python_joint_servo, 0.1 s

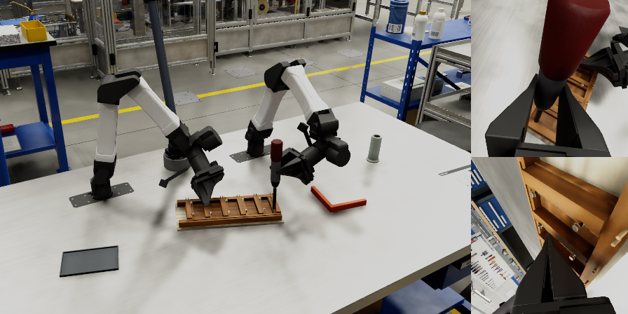R joints 65 9 133 3 135 -35, 326 -61 44, 81 6 -58, -58 12 -81, 0. L joints 2 24 97 54 23 95, 437 116 173, 1 -92 -38, -100 -1 -1, 29. Camera 1417 -640 873, -75 47 -48, 52 85 2
right.servo_j([1.130, 0.157, 2.324, 0.053, 2.362, -0.615])
right.gripper.move(0.000)
left.servo_j([0.027, 0.421, 1.691, 0.938, 0.396, 1.654])
left.gripper.move(0.029)

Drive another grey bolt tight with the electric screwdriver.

left.servo_j([0.023, 0.421, 1.697, 0.932, 0.388, 1.654])
left.gripper.move(0.019)
